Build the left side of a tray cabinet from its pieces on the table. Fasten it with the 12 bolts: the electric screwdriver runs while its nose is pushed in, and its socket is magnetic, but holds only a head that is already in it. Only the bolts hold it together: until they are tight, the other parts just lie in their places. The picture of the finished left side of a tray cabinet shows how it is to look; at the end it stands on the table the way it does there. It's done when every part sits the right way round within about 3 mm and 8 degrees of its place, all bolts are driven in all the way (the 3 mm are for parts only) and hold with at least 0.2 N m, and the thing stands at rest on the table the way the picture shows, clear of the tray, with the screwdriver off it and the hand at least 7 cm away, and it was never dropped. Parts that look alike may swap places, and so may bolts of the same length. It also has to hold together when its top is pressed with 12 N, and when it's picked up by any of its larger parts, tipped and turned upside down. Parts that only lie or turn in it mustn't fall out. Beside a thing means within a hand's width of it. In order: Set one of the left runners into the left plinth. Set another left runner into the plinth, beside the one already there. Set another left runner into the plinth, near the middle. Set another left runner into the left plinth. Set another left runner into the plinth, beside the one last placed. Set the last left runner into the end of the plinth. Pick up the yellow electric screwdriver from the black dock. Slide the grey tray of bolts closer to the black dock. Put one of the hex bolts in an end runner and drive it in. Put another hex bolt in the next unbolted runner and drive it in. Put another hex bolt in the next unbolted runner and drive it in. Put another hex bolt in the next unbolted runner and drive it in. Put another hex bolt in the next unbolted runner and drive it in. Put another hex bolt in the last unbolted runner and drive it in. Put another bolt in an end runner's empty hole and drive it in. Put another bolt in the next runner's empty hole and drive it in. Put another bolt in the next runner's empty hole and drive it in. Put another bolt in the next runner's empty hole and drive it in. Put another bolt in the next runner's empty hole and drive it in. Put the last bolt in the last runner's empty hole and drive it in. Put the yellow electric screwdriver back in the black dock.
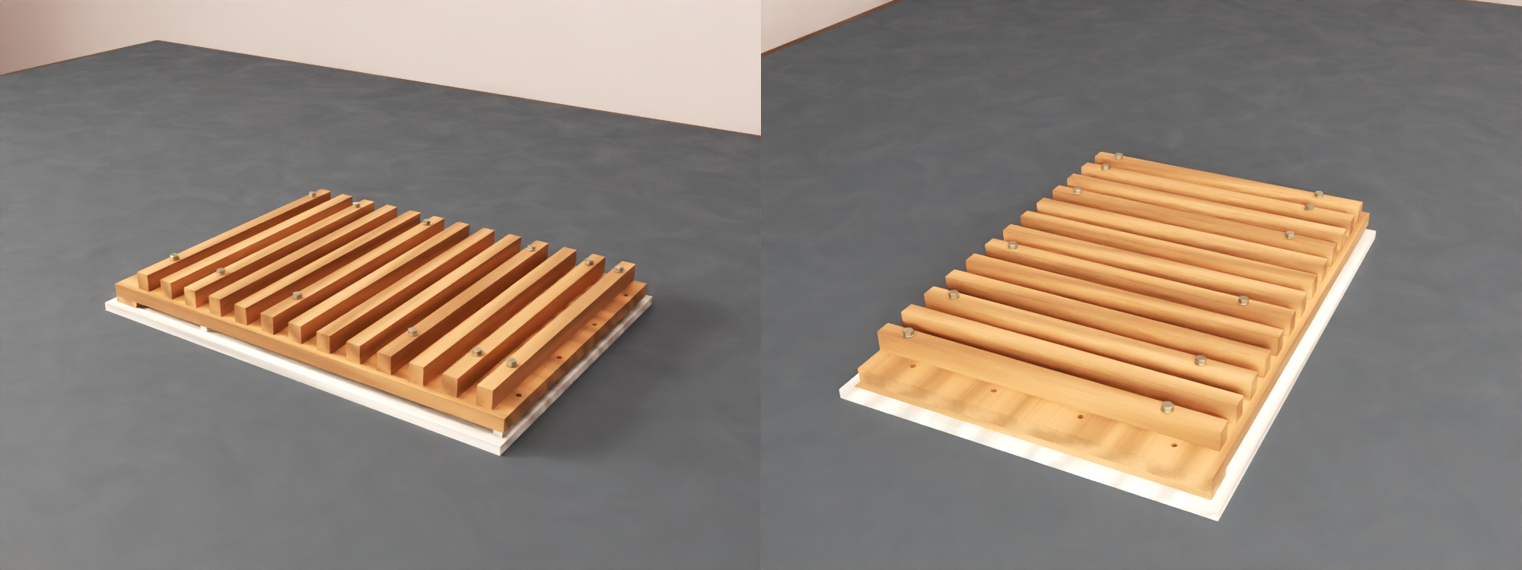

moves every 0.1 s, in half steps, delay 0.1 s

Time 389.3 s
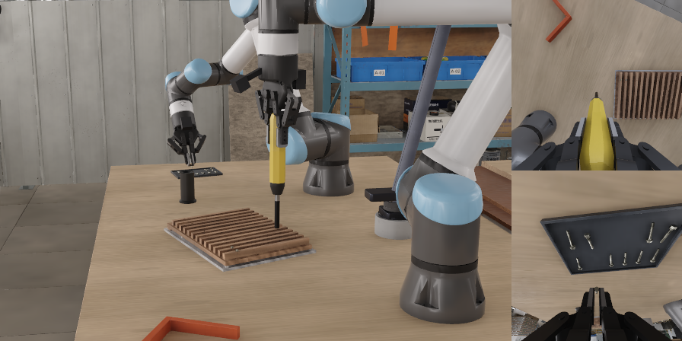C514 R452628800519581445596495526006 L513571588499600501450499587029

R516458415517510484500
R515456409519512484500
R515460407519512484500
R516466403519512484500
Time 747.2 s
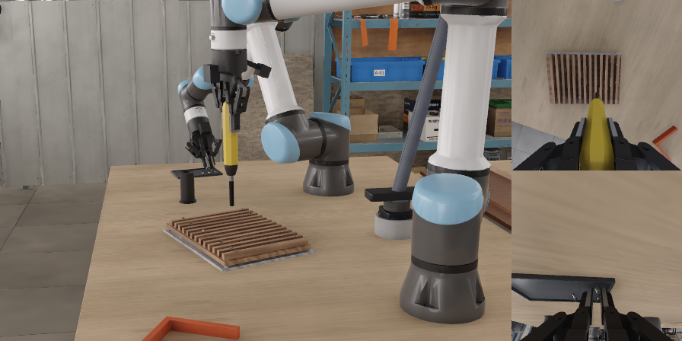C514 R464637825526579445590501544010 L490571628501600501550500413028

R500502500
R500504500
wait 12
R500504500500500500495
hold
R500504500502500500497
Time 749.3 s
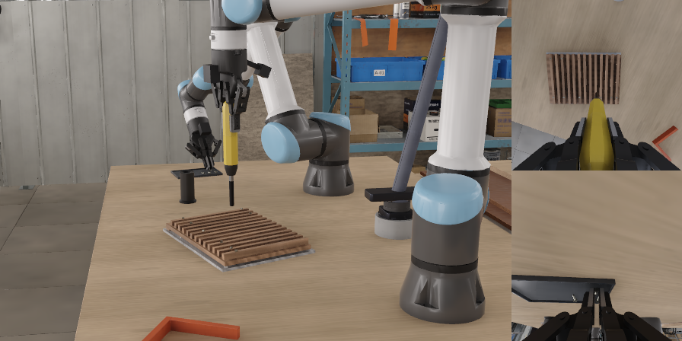C514 R464637825526579445590500544005 L490571628501600501550500413028

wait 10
R500502500 L499498496
R500494500 L499500486500496500500
R501486496 L500500467500490500500
R504476489504502497500 L502498447500486500500
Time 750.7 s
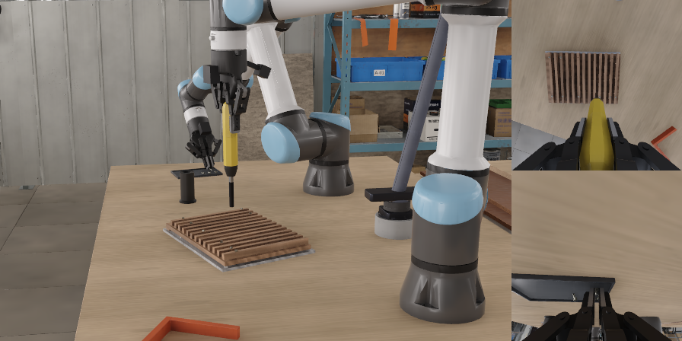C514 R464636825526579445590500544005 L490572626502600501552500414028

R507472474507504495500 L503494424500480500500
R509472453511508492500 L506492403498474500500
R515478432516512487500 L507492391498470500500
R522486416521514484500 L508494393498472498500
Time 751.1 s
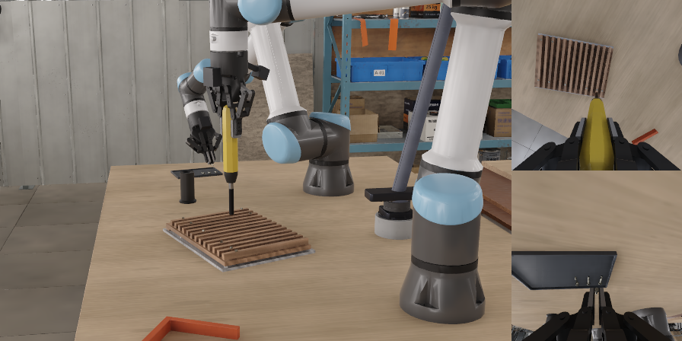C514 R466631817528581449592493539005 L490571608501600502565501424028

R526488401525516483500 L507496389498470498500
R527490399525516483500 L505498391498470500500
R529488397525516483500 L505500391498470500500
R526490395525518483500 L505500389498470500500
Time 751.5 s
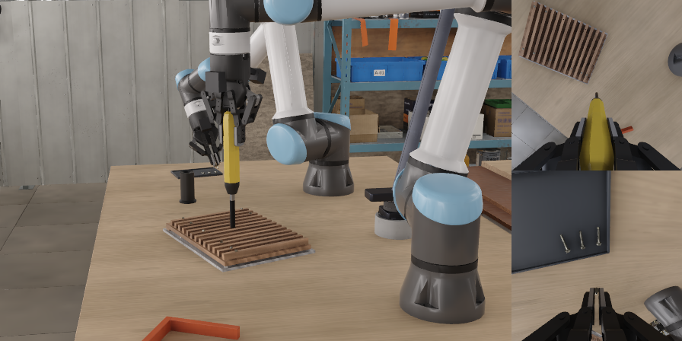C514 R472628796533586460594475525005 L492571584501600502581501441028

R522492396527518482500 L504500387498470498500
R521494400526518485500 L503498391498472498500
R523494398526518487500 L506498395498472500500
R524494402526518487500 L507496411496476501500
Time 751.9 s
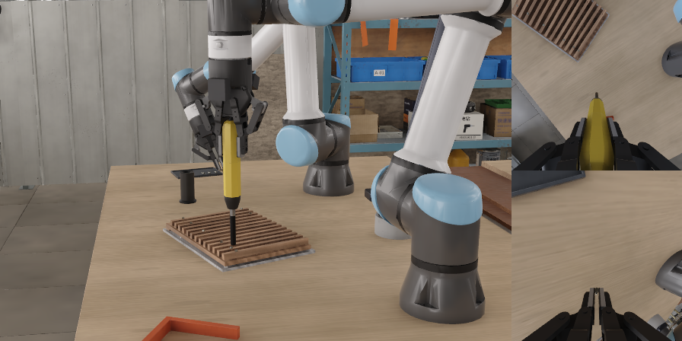C514 R477627773539588473592461505005 L493571559501600502592500461028

R524492402526520487500 L505494430496480501500
R525492397528520488500 L502494449498486500500
R525494397528518488500 L502496471500492500500
R525496399527520491500 L502496487
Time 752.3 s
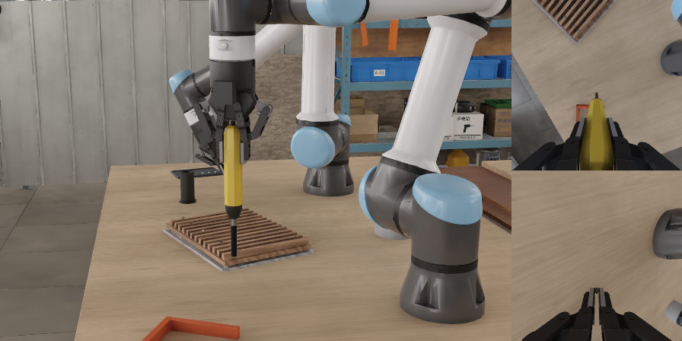C514 R482625751544589487587454483005 L494570545500600501596500473028

R523494400527520491500
R525490397527520491500
R525490397527520493500
R523492400527520493500
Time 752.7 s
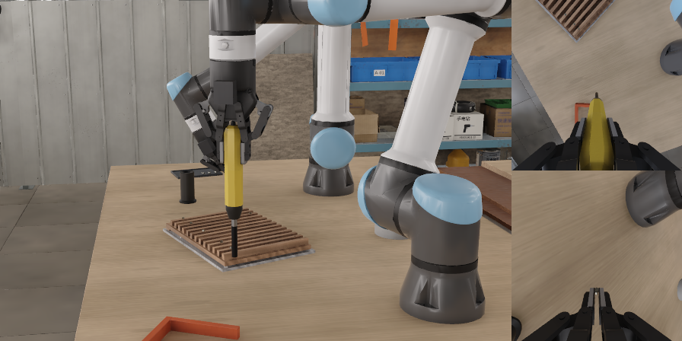C514 R488624728549587499580455460005 L494570544500600501597500474028

R523494400527518493500
R524496402527518495500
R523496400527520495500
R522494402527518495500
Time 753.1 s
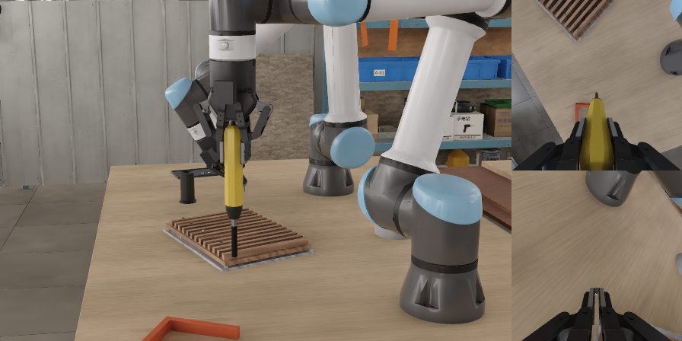C514 R494623706553584512571463440005 L494570544500600501596500474028

R524492402529518494500
R523492400530518496500
R523494398530518496500
R525496397530518498500
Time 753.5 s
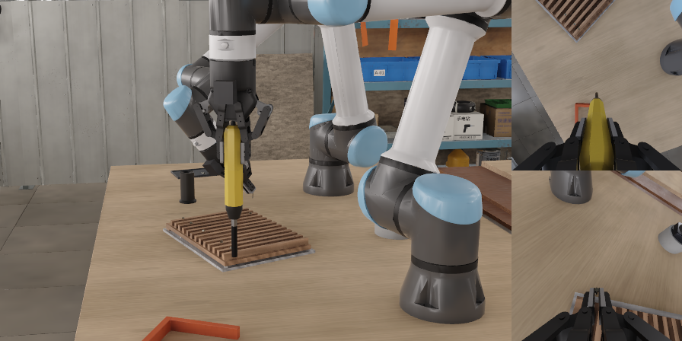C514 R499621684557578524562478425005 L494570544500600501596500474028

R524498402528516499500
R519500411526514497500
R512508426522512498500
R508516447514510499500
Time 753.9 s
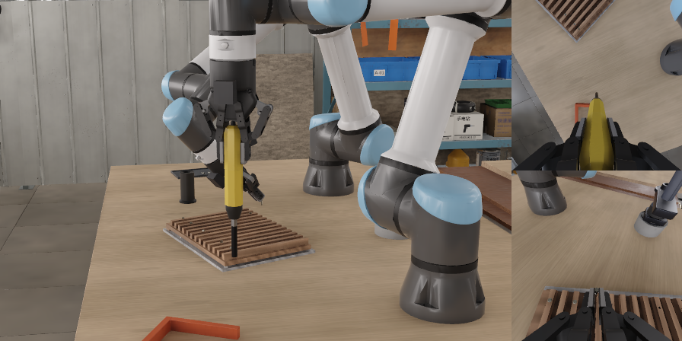C514 R504620664561572534553495416005 L494570544500600501596500474028

R506520466508506498500
R501518484
R499512494500502500500
R498504498500502500500
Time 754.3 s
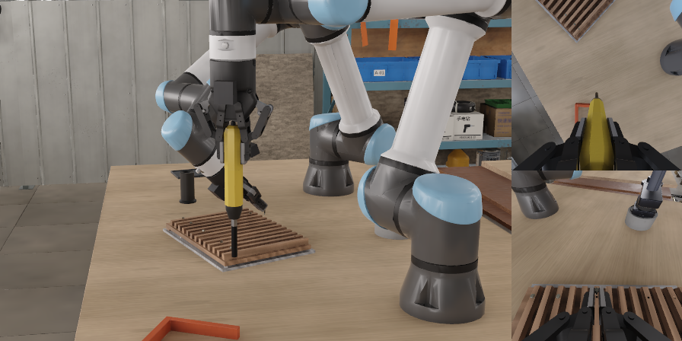C514 R505624658562570536551500414005 L494570544500600501597500474028

R500502500
hold
R500500500
hold
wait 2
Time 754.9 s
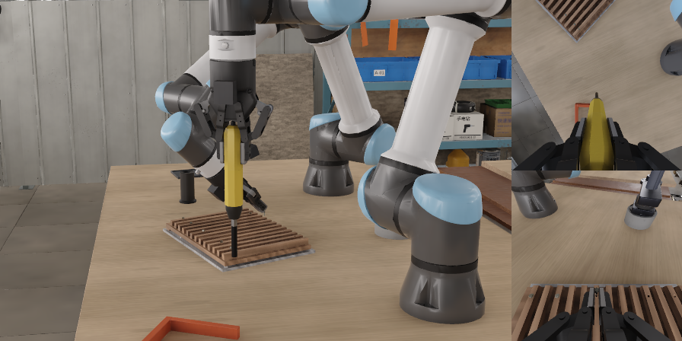C514 R505624658562570536550500413005 L494570544500600501596500474028

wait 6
R500504500
R500508500
R500508500
R500508500
R500510500
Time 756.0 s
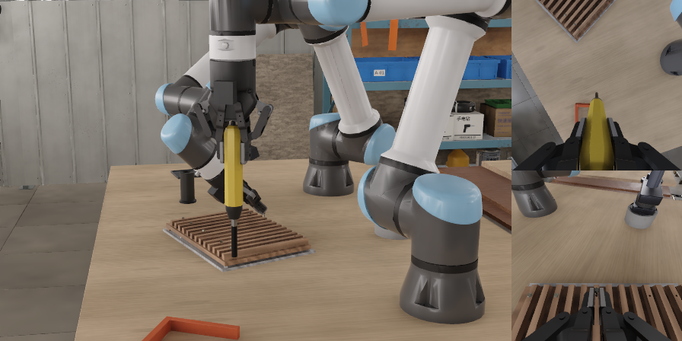C514 R505626658562570536550500413005 L494570544500600501596500474028

R500508500
R500504498
hold
hold
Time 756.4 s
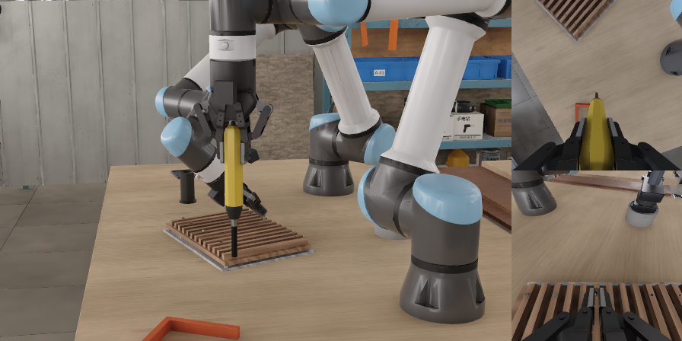C514 R505627658562569536550500413005 L494570544500600501597500474028

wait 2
R500502500
hold
R500502500
R498502500
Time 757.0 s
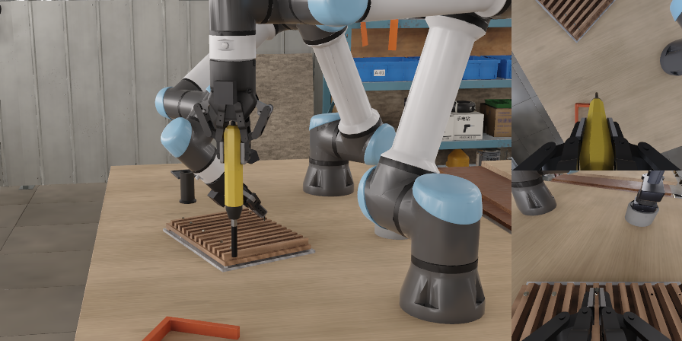C514 R505627657562570536550500413005 L494570544500600501596500474028

R500504500
hold
R500502500
R500502500
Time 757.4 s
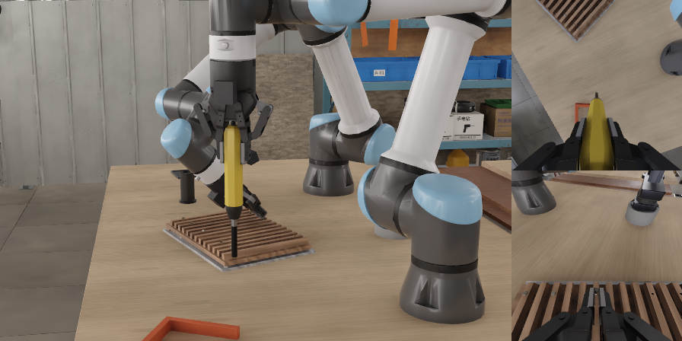C514 R505628657562570536550500413005 L494570544500600501596500474028

R500502500
R500502500
R500504500
hold
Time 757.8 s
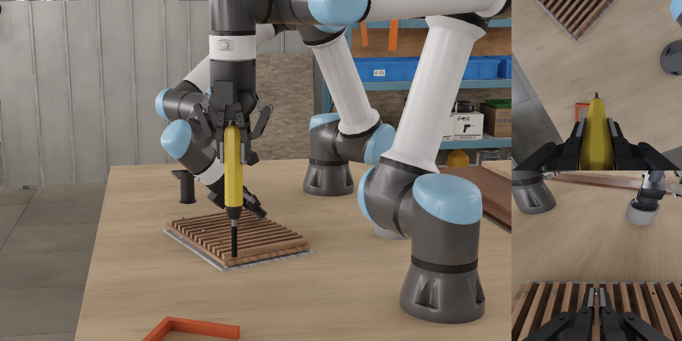C514 R505629657562570536550500413005 L494570544500600501596500474028

hold
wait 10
R500500500500500500506 L500498502
L500500510500502500500
L502500522500504500500
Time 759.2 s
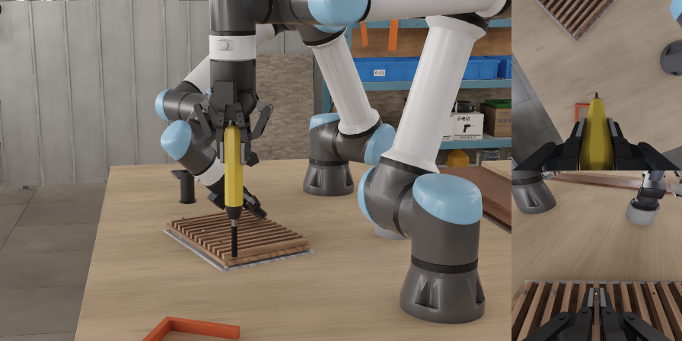C514 R505629657562570536550500413013 L494570545500600501596500474028

L506502540500508500500
L508504560500512500500
L509506580500516500500
L512506591500518500500
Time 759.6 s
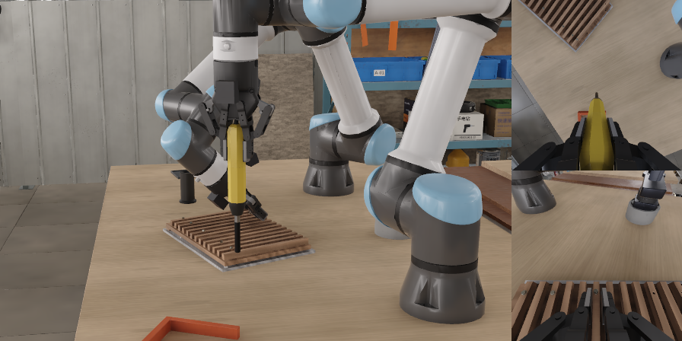C514 R505629657562570536550500413012 L495571555500600501594500467028

R500494500 L513506597500520500500
R500488502 L514504593502518500500
R499480504500502502500 L513506595504518499500
R494472513503502504500 L511508598502520500500
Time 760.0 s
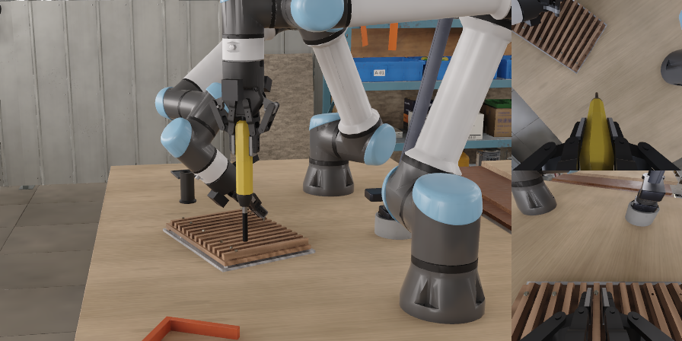C514 R505627658562570536550500413012 L498573576501600500589499454028

R488470533505506507500 L511508598502520500500
R482474554507510513500 L511506598502518502500
R477486578510514518500 L511506600502518500500
R473496591512518522500 L511506598502518500500
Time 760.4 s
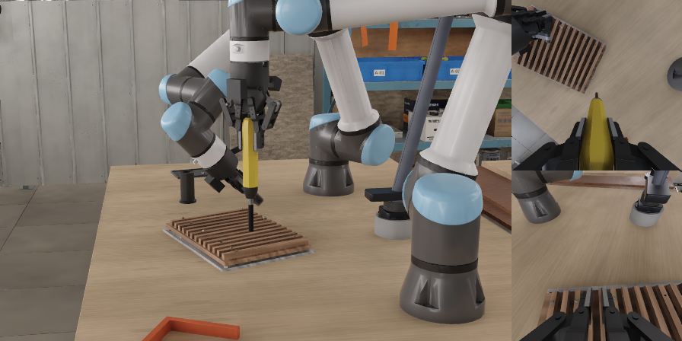C514 R502621667559573535544508411012 L501575598501600500581499441028

R470502598515520524500 L511508596502520500500
R469502600515520526500 L509508596502520500500
R467502602515520526500 L511508600502518500500
R469502602513520526500 L513508595502518500500
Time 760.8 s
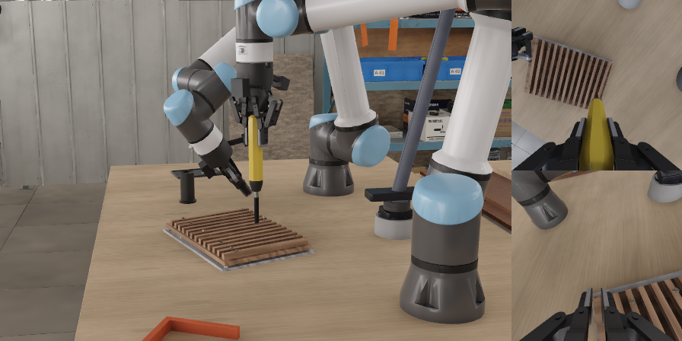C514 R495622688551579534527523406012 L503577619502600500571499430028

R469502604513520526500 L512510593502518500500
R468502606514522528500 L514510595502520500500
R469502604511522526500 L514508595502520500500
R469502604511522526500 L513504595504518499500
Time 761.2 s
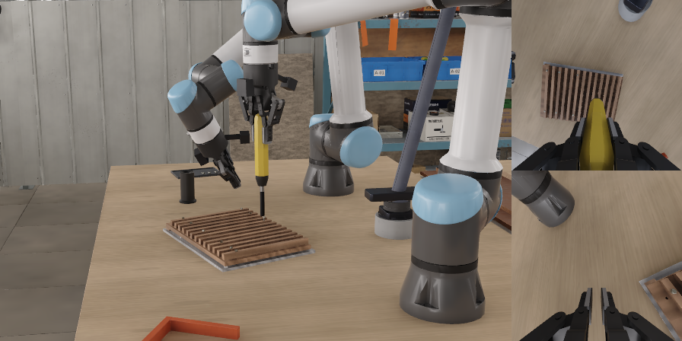C514 R489622711541585534505535406012 L507580640502600500561499421028

R469502604511522526500 L511504588504516499500
R469500602509522527500 L510504571502514500500
R469502602509524527500 L506502550502510500500
R467504604509524527500 L504502532502506502500
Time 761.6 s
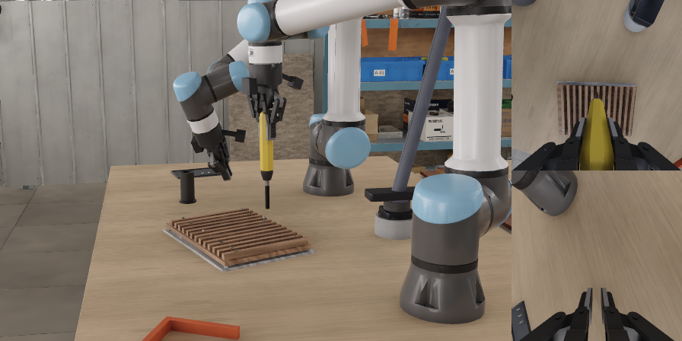C514 R482623734531589532481539410012 L510581657502600500551499414028

R467506604509524527500 L501500514
R469508602507524525500 L499498504500500500500
R469508604507524525500
R469506602507524525500
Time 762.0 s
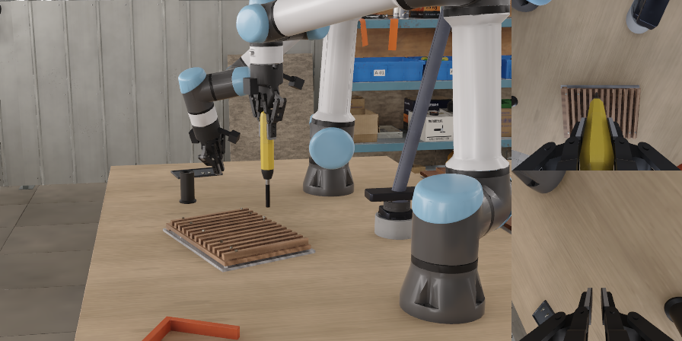C514 R475624757521593531457537418012 L510581660502600501550500413028

R469504604505524526500
R470502606503526526500
R467502604503526526500
R467506604503526526500
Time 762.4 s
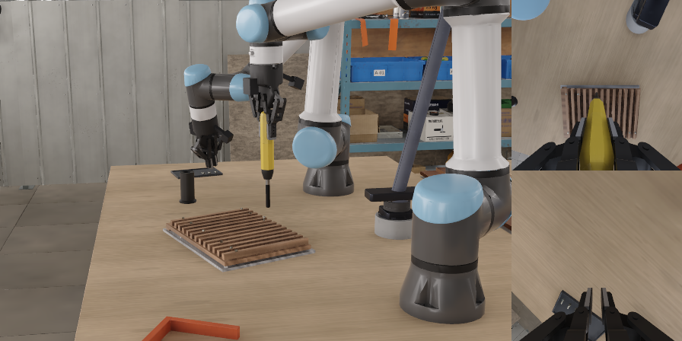C514 R469625779510595530436529429012 L510581660502600501550500413028

R466508609503526526500
R466506607501526524500
R465504603501526524500
R466504598499524525500
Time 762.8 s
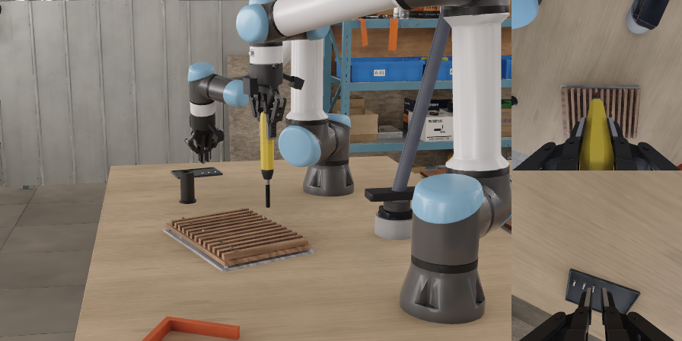C514 R462626802499596529419516444012 L510581660502600501550500413028

R469506590498522523500
R472506575500520518500
R480504553499514515500
R488500535500508510500
